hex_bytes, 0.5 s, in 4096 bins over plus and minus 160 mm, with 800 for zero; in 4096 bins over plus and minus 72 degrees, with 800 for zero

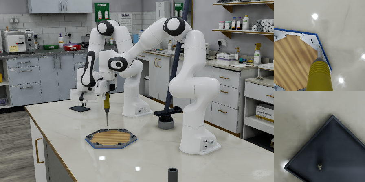R -414 664 2390, 0 100 0, -100 0 3, 9. L -192 482 1895, -3 100 2, 42 0 91, 34. Camera 707, 0 23 97, 100 2 0

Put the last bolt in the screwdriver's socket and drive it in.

7F5808913800800800E0F8007FF800800800800A94
